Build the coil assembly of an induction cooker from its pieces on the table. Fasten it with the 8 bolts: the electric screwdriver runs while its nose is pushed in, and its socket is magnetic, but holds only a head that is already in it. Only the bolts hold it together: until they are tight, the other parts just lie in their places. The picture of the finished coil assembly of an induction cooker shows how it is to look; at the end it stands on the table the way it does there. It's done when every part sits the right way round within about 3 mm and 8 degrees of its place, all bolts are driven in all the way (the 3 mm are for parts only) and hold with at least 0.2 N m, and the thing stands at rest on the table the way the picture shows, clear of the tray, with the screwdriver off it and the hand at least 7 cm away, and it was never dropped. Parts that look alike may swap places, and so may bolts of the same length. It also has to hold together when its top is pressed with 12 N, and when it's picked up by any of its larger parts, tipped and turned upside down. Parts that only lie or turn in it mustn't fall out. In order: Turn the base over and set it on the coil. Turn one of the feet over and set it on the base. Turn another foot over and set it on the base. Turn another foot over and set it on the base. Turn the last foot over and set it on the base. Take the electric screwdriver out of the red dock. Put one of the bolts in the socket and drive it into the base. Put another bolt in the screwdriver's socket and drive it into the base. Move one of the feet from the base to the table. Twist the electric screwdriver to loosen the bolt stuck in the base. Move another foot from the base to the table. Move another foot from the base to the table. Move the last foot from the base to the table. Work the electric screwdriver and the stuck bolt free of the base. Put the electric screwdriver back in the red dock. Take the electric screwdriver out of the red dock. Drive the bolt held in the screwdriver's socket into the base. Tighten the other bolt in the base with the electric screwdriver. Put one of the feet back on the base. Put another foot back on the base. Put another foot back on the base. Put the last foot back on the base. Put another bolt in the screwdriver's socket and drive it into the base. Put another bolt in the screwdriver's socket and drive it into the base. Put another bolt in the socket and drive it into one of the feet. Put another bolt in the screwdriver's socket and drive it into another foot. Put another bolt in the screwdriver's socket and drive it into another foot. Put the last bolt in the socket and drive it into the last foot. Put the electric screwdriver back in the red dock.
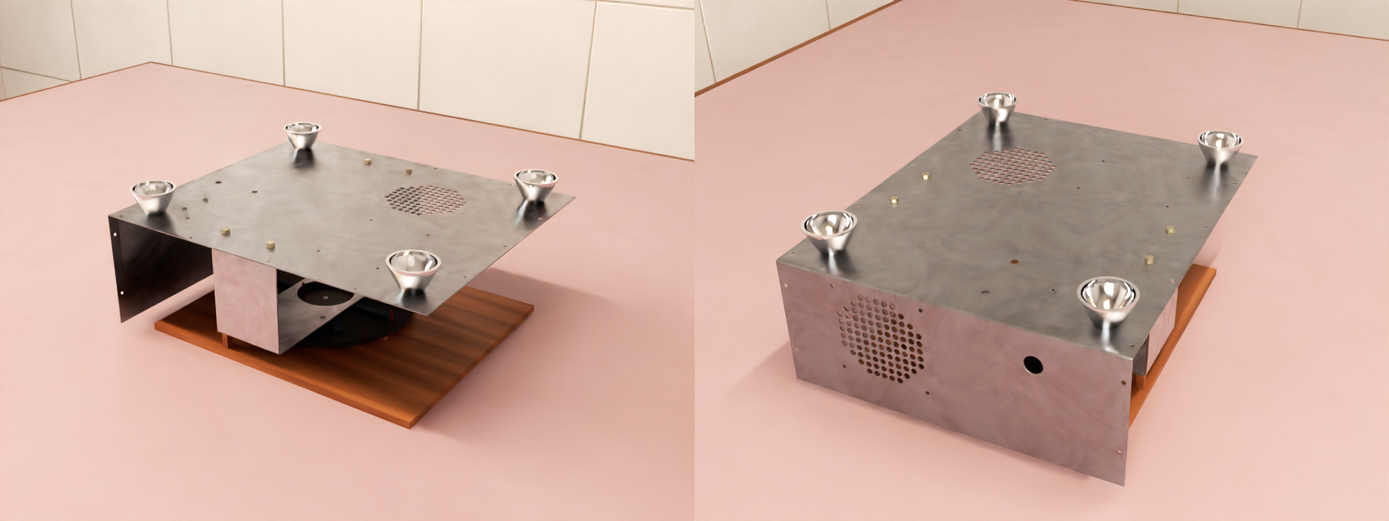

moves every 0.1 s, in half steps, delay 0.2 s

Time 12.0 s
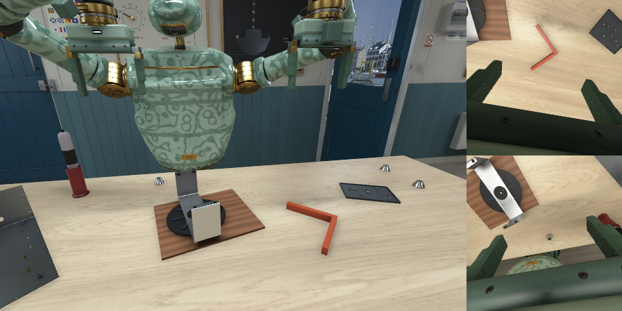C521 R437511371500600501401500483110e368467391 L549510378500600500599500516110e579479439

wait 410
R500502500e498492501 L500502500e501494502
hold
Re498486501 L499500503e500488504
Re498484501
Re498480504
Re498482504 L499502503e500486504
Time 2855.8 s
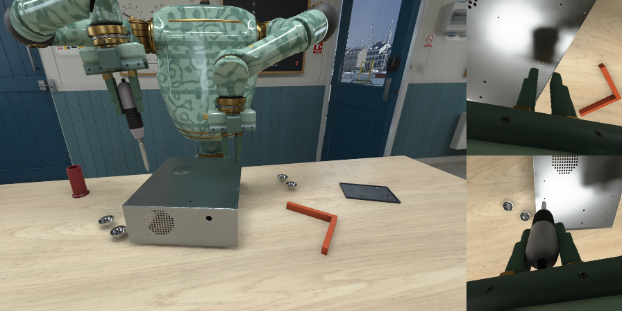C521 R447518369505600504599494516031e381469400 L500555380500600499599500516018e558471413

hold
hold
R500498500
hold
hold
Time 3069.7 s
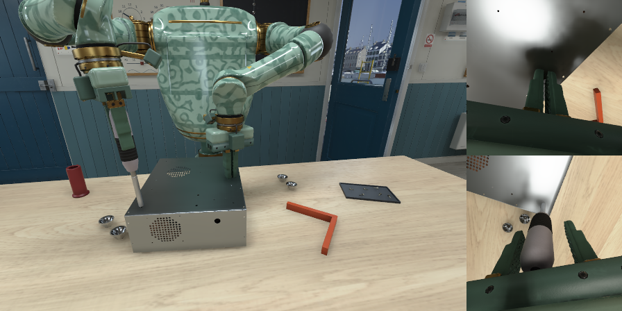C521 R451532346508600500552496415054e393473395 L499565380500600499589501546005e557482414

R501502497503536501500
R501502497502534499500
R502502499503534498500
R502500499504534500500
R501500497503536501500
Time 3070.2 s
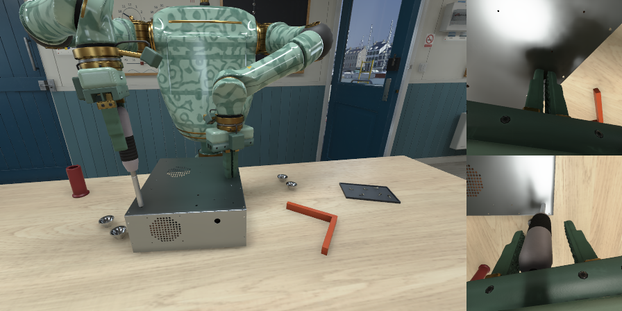C521 R451532346509600500521498402054e393475395 L499565380500600499589501546005e557482414

R501502497503534501500
R500502500503520501500
hold
R501500497
hold
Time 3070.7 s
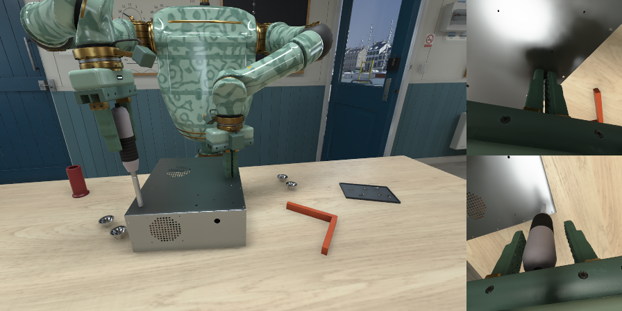C521 R451532346508600501498501400054e393475395 L499565380500600499589501546005e557482414

hold
hold
hold
R501500497500500500482
hold
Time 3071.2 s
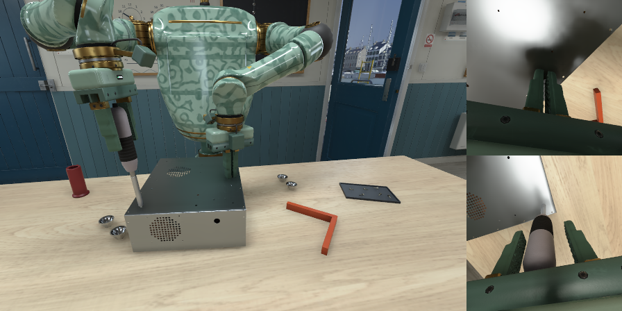C521 R451532346508600501498501400054e393475395 L499565380500600499589501546005e557482414

hold
hold
hold
hold
hold
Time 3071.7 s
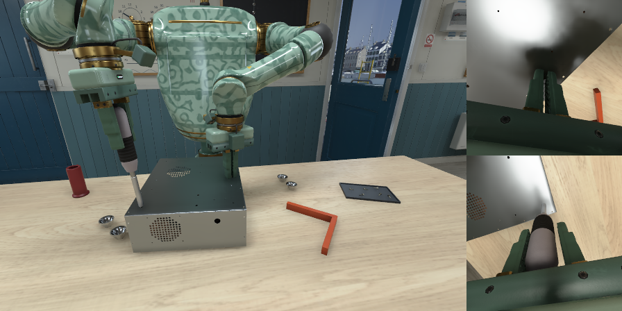C521 R451531346508600500498501400036e393475395 L499565380500600499589501546005e557482414

hold
hold
hold
hold
hold
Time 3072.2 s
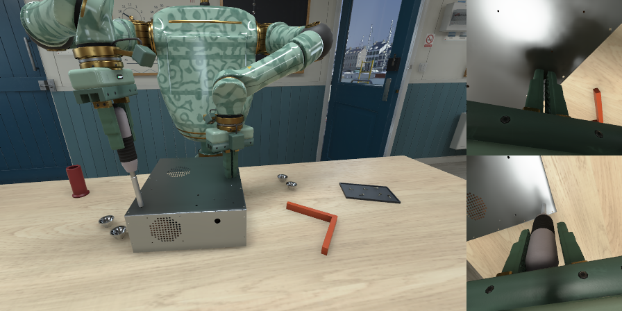C521 R451531346508600500498501400036e393475395 L499565380500600499589501546005e557482414

hold
hold
hold
hold
R499502498500496500500
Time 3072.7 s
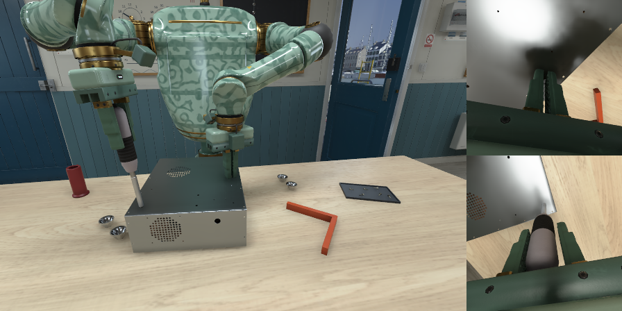C521 R451531346508600500498501400036e393475395 L499565380500600499589501546005e557482414

R499502498499488498500
R500502496499482498500
R500504493500478500500
R500502493502478499500
R500502496502478499500
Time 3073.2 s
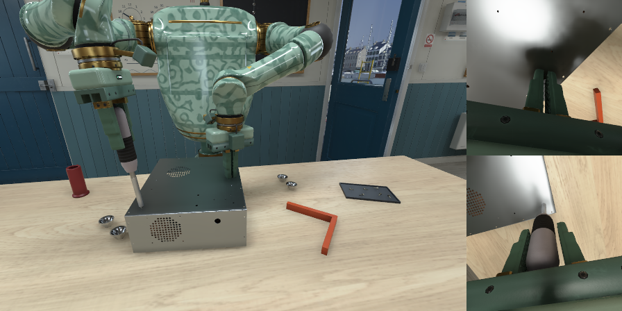C521 R451532345509600501511500401036e393475395 L499565380500600499589500546005e557482414

R500502496500478500500
R501502495500478500500
R502502496500480500500
R501502497500488500500
hold
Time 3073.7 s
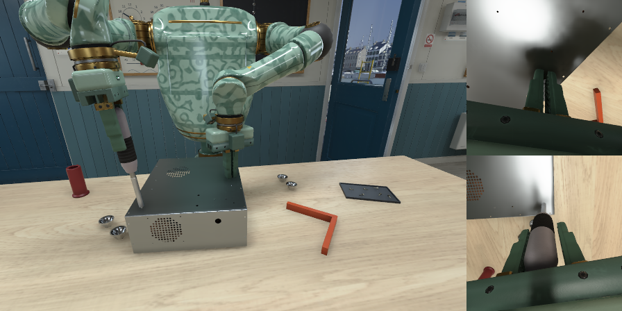C521 R451532345509600503531500405036e395474395 L499565380500600499589501547005e557482414

hold
hold
hold
hold
hold
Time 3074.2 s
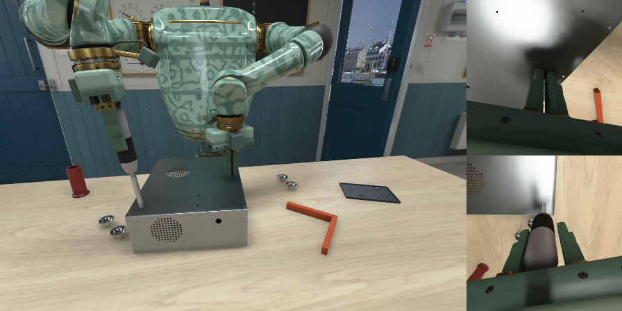C521 R451532345509600503533500406036e395474394 L499565380500600499589501546005e557482414

hold
hold
hold
hold
hold
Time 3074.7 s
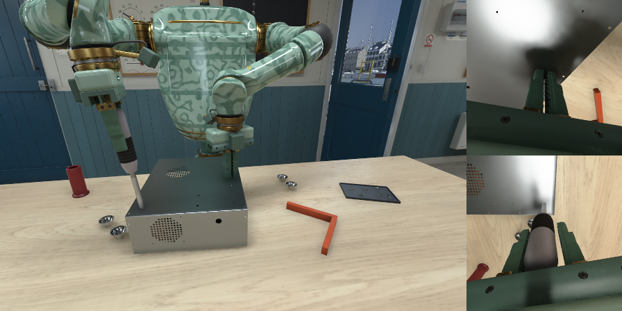C521 R451532345509600503533500406036e395474394 L499565380500600499589501546005e557482414

R501500497500494500500
R502500496500486500500
R502500496500480500500
R502500496501478502500
R502500496501478502500
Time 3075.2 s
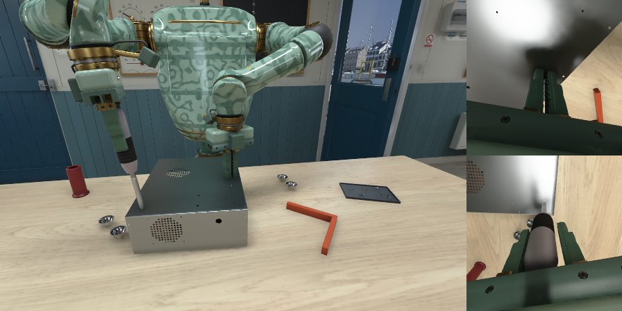C521 R451532344509600503539500408036e396474394 L499565380500600499589501546005e557482414

R501500495500476500500
R501500495500476500500
R502500496500478500500
R502500496500484500500
hold
